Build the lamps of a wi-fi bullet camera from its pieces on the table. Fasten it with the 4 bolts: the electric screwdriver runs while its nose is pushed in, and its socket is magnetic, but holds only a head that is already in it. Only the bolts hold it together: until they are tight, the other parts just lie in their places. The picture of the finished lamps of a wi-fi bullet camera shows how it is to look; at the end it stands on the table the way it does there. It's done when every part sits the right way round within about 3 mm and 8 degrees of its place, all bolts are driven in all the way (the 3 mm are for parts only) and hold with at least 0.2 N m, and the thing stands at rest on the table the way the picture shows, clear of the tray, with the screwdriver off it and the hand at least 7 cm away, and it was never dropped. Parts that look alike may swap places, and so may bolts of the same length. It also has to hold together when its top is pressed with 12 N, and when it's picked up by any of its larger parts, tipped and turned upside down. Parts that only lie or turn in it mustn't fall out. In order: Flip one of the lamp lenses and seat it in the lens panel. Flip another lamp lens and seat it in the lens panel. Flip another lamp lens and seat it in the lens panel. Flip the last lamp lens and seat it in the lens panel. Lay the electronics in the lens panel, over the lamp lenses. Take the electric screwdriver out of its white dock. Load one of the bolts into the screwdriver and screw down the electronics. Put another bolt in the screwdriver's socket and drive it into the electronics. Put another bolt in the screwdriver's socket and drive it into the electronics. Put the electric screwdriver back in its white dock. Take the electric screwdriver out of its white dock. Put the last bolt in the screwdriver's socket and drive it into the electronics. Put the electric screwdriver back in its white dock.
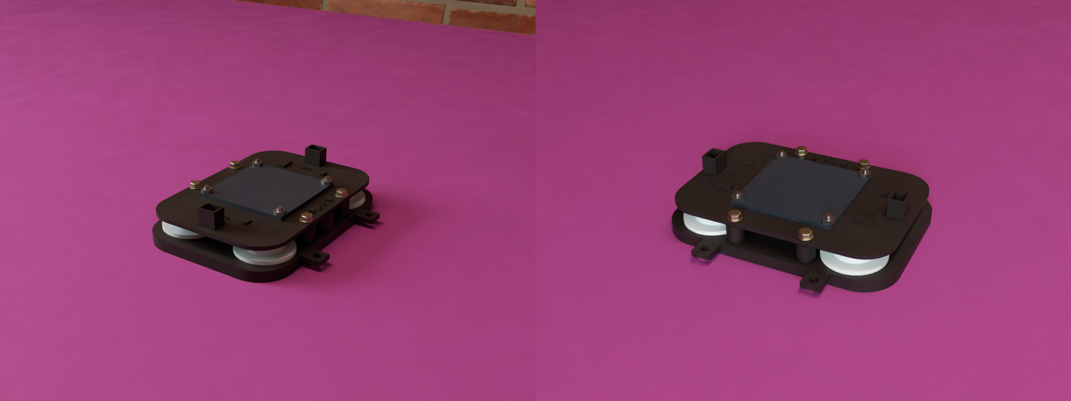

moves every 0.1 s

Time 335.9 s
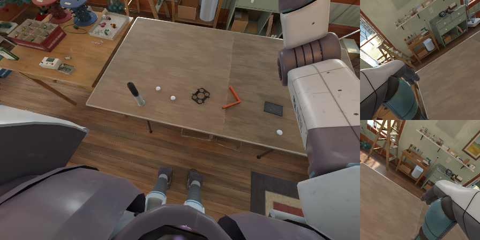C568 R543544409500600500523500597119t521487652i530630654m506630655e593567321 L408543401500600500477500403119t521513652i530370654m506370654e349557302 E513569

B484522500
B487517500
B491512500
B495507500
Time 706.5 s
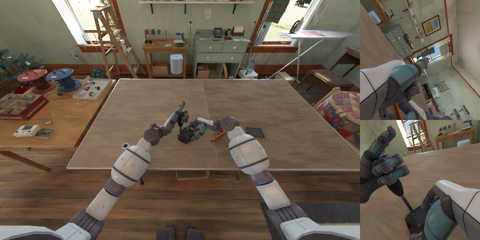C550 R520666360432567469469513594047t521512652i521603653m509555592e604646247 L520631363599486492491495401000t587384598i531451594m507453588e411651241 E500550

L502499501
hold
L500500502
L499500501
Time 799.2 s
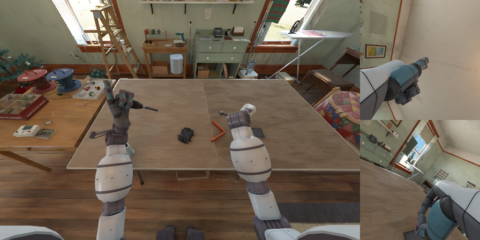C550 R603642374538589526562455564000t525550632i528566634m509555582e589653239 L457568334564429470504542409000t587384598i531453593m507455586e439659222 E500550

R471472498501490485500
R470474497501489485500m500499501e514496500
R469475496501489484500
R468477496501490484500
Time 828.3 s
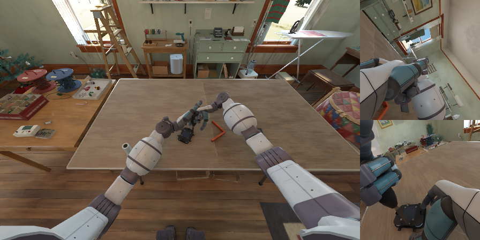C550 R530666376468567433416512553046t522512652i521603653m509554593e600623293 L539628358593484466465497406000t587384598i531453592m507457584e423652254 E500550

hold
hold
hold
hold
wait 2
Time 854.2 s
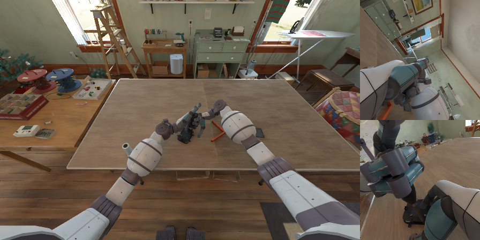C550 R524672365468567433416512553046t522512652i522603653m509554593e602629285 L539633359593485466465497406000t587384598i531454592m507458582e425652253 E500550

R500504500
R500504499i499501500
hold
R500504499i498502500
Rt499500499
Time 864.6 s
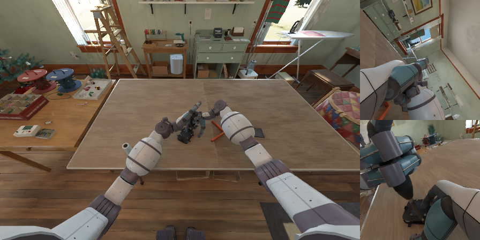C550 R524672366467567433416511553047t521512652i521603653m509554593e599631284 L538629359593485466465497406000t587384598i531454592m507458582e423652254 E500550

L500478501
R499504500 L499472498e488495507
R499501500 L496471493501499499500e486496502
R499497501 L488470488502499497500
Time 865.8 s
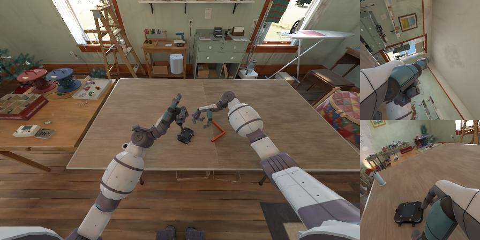C550 R537662376465570438421514560034t523521641i523595641m509554593e604625288 L512594334589466471474514404000t587384598i531454592m507458582e413654228 E500550

R547503498505513494500t502508489i502491492 L470475471504499491500
R550506496505514493500t500508495i501491497 L471476473504498491500
R550507496506515493500t499509498i501491499 L470478477504498490500
R549506497506516494500t500508500i501490500 L466479485505498489500e518504476
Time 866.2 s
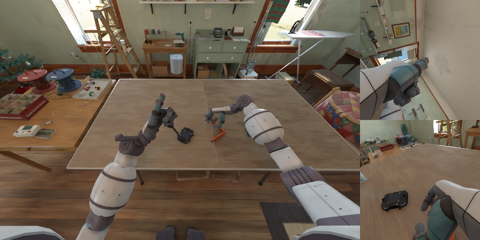C550 R559665375460578452438516577018t523531633i526583635m509554593e618625275 L499584324585456472481522404000t587384598i531454592m507458582e415655214 E500550

R549506496506516494500i501495500 L462481494505498488500
R550505495505515493500t501505500i501495500 L458483505505498487500
R551504495505515493500t500507500i500496500 L456484514505498487500
R552504496506515493500t500498499i500496499 L457484518506498486500e526507516
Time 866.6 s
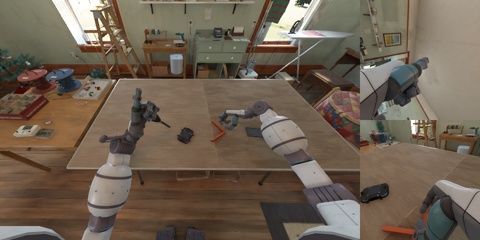C550 R580667374459585468459514590007t524538634i526576636m509554593e631623260 L480575326578444472489532406000t587384598i531454591m507458582e424657211 E500550

R552505497506515493500t500503498i501492497m500500497 L458485517506497486500
R550504498505515493500t501508495i502488494m500499496 L457487516506497487500
R548501498506515493500t501513495i502487494m500500496 L459489514505497487500m500498495
R548500498506516493500t501510497i501493497m500500496 L466490512504498489500e518503517
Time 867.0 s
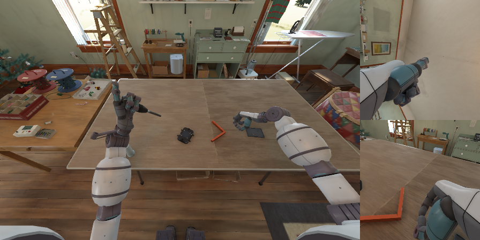C550 R602668374463591485482509598000t525546629i529564630m509554588e640620246 L462570332568433471501539408000t587384598i531454591m507458582e433658218 E500550

R548501497506516493500t499496504i498511505m500500503 L476492509503499492500
R548500498506515493500m500499504 L487495505502499495500
R548499499506515493500 L495499502
R549499498505516493500m500501502 L499500501501500499500
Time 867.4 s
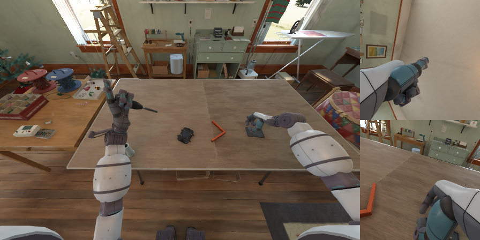C550 R623668374470595500505501600003t524542633i527575635m509553591e646616235 L457568334565430471504541409000t587384598i531454591m507458581e436659221 E500550

R549501497505516492500 L500500500501500499500
R548502496506515492500
R544504496505514493500
R536509498504511495500
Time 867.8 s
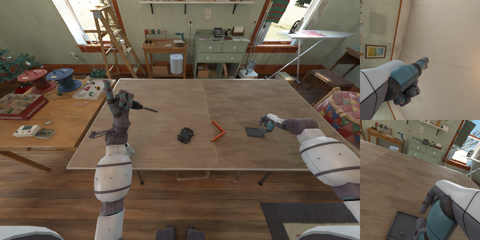C550 R644668373480597513526493596004t524541633i527576635m509554593e647616227 L457568334564429471504542409000t587384598i531454591m507458581e437659222 E500550

R526515499503508496500
R515518499502505497500
R506515499501503498500
R502510499 L500499500
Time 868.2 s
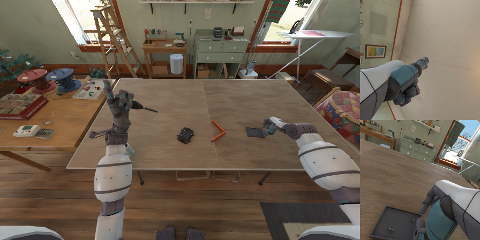C550 R649675373484597516532489594004t524541633i527576635m509554593e645619225 L457568334564429471504542409000t587384598i531454591m507458581e437659222 E500550

R500505500
R500502500
hold
hold
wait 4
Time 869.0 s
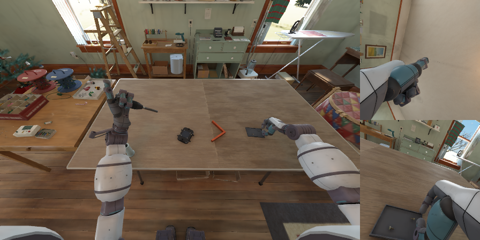C550 R650676373485597516532489594004t524541633i527576635m509554593e644619225 L457568334564429471504542409000t587384598i531454591m507458581e438659222 E500550

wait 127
R499501501
R497502503500499500500
R493505505
R492508506500499499500
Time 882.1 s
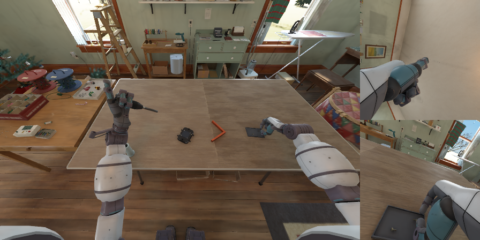C550 R648677374485597516531489594004t524541633i527576635m509554593e644620226 L457568334564429471504542409000t587384598i531454591m507458581e438659222 E500550

R493510505
R496508504500499500500
R498506501
hold
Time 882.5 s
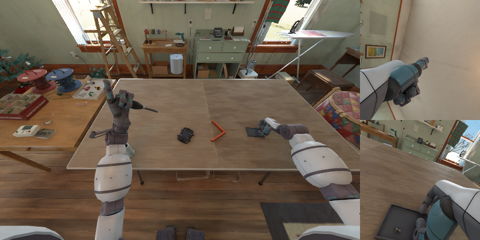C550 R646680376485598516530489595004t524541633i527576635m509554593e642622228 L457568334564429471504542409000t587384598i531454591m507458581e438659222 E500550

hold
R500500500
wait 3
R499502499
R499506499
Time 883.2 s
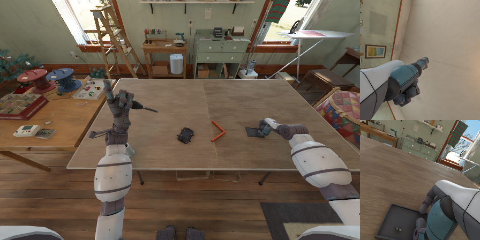C550 R646681376485598516530489595004t524541633i527576635m509554593e642622228 L457568334564429471504542409000t587384598i531454591m507458581e438659222 E500550

R499507499
R499504500
R500504500
R500503500
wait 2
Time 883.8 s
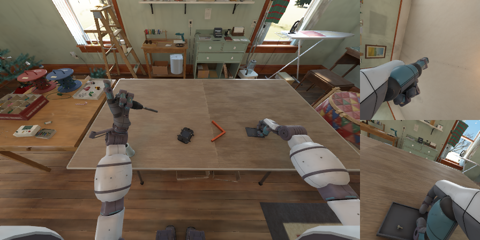C550 R646682376485598516530489595003t524542633i527576635m509554593e641623228 L457568334564429471504542409000t587384598i531454591m507458581e438659222 E500550

hold
Rt501499502
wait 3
Rt500501501i500498500
Rt500501500i500499500
Rt500503499i500497499m500500498
R500502500t501504498i501496498m500499496
Rt501504499
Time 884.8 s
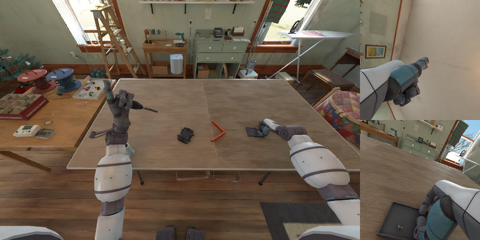C550 R646682376485598516530490595000t524545632i527572634m509554590e641623228 L457568334564429471504542409000t587384598i531454591m507458581e438659222 E500550

R501502501m500500496
Ri500500501m500500496
R500501500t500501500i500499500m500500496
Rt500502500i500498500m500500496
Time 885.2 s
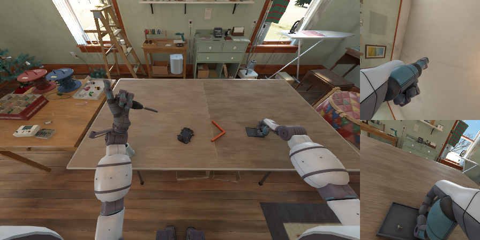C550 R646683376485598516530489595000t525548631i528570634m509554585e641623228 L457568334564429471504542409000t587384598i531454591m507458581e438659222 E500550

Rm500500496
Rt500502500i500498500m500500496
R500501500i500498500m500501497
Rm500501498
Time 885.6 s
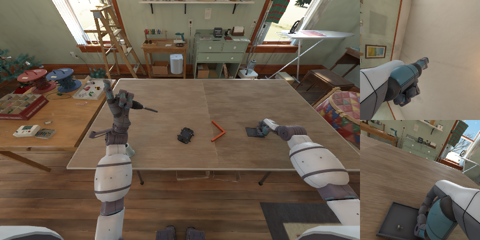C550 R646683376485598516530489595000t525549631i528568634m509554580e641623228 L457568334564429471504542409000t587384598i531454591m507458581e438659222 E500550

R500502500t499502500i500498499m500502498
Rt500502500
R500503500
hold
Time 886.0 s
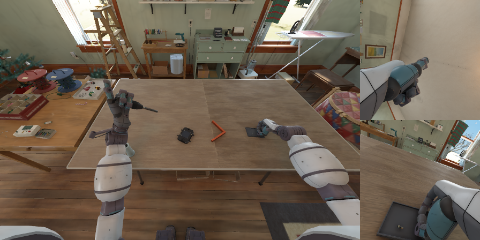C550 R646683376485598516530489595000t525550631i528568634m509556578e641623229 L457568334564429470504542409000t587384598i531454591m507458581e438659222 E500550

hold
hold
hold
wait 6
R500501500
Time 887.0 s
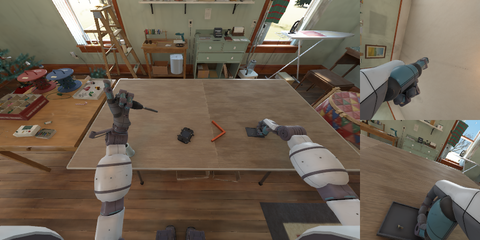C550 R646683376485598516530489595000t525550631i528568634m509556578e641623229 L457568334564429471504542409000t587384598i531454591m507458581e438659222 E500550

R500500501
R500498501
R500495500
R500494500i500498500
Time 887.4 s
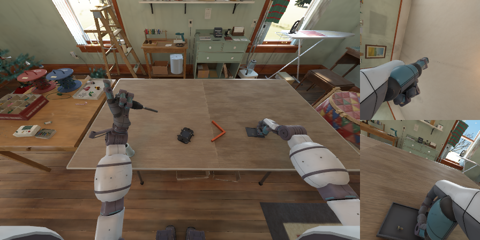C550 R645682376485598516530489595000t525550631i528568634m509556578e641623228 L457568334564429471504542409000t587384598i531454591m507458581e437659222 E500550

R500495500
Rt500502500
Ri500497499
hold
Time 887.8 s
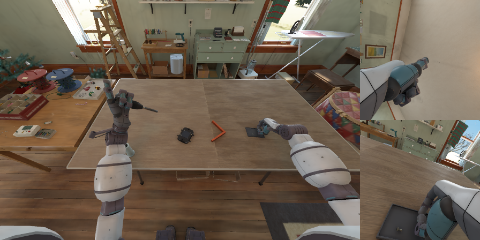C550 R646680376485598516530489595000t525550632i528567634m509556578e642622228 L457568334564429471504542409000t587384598i531454591m507458581e438659222 E500550

Rt500503499
hold
hold
hold
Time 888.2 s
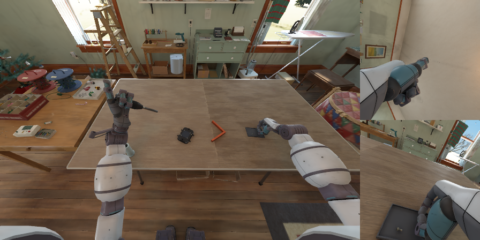C550 R645681376485598516530489595000t524551632i528567634m509556578e642622228 L457568334564429471504542409000t587384598i531454591m507458581e438659222 E500550

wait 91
R500499499
R500495499
R499490500
R497484500500499499500
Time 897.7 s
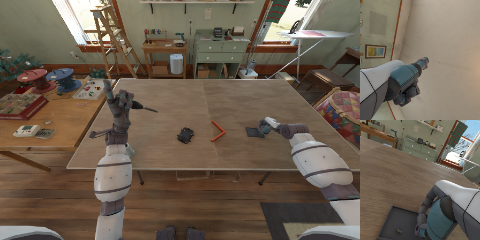C550 R645678376485598516530489595000t524551632i528567634m509556578e642622228 L457568334564429471504542409000t587384598i531454591m507458581e437659222 E500550

R493481500501498498500
R485479499503496495500
R474481497505494492500
R465481496506492489500
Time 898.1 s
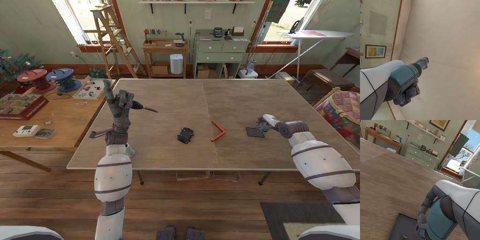C550 R637669375493598520522482596000t524551632i528567634m509556578e643621225 L457568334564429471504542409000t587384598i531454591m507458581e437659222 E500550

R459483494507491488500
R457484495508490487500
R456486495508490487500i501497499
R456485496508490486500
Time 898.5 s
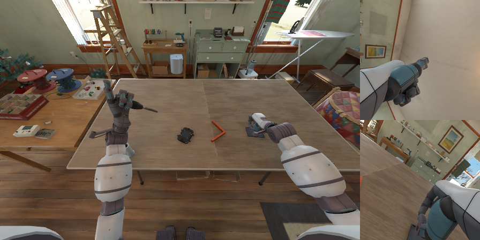C550 R619662374509595531503468595000t524551632i528567635m509556578e639625220 L457568334564429471504542409000t587384598i531454591m507458581e438659222 E500550

R457487495508490486500
R458487494508489487500
R457486493508489487500i500497498
R457486493508490487500t500503499
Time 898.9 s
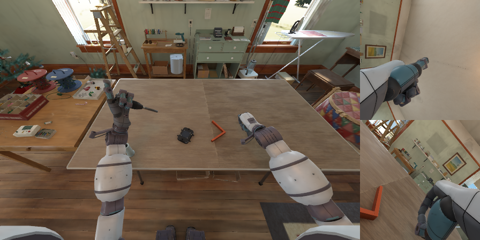C550 R601656372522587545481459589000t524551632i528567635m509556578e634630217 L457568334564429470504542409000t587384598i531454591m507458581e438659222 E500550

R458487493508490487500
R458487494508490486500
R458488494508490486500
R457488494508489487500
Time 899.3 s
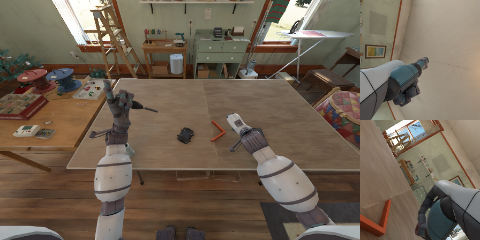C550 R584650369531575558460455580000t524551632i528567635m509556578e628634215 L457568334564429470504542409000t587384598i531454591m507458581e438659222 E500550

R458487494508489487500
R459487494508490487500
R460489493508490487500
R460488493508489486500
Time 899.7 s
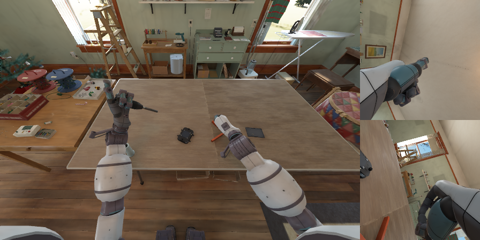C550 R566644367535561571439457566000t524551632i528567635m509556578e624637216 L457568334564429470504542409000t587384598i531454591m507458581e438659222 E500550

R461488493508490486500
R461489494508490487500
R461490495508489487500
R462491497508489487500e502499515
